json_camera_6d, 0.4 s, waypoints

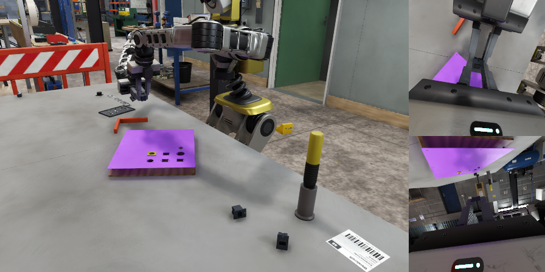R -242 -153 1209, 53 55 -64, 84 -21 50, 19. L -235 -169 1190, -14 80 58, 83 -22 51, 22. Base. Camera 485, 0 -92 -39
{"right": {"position": [-0.242, -0.153, 1.209], "rotation": [-0.142, 0.805, 0.576, 0.838, -0.212, 0.503], "gripper": 0.019}, "left": {"position": [-0.235, -0.169, 1.190], "rotation": [-0.536, -0.558, 0.634, 0.832, -0.220, 0.510], "gripper": 0.022}, "base": [0.000, 0.000, 0.000]}

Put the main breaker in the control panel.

{"right": {"position": [-0.242, -0.153, 1.209], "rotation": [-0.142, 0.805, 0.576, 0.838, -0.212, 0.503], "gripper": 0.010}, "left": {"position": [-0.233, -0.195, 1.174], "rotation": [-0.536, -0.558, 0.634, 0.831, -0.219, 0.511], "gripper": 0.013}, "base": [0.000, 0.000, 0.000]}
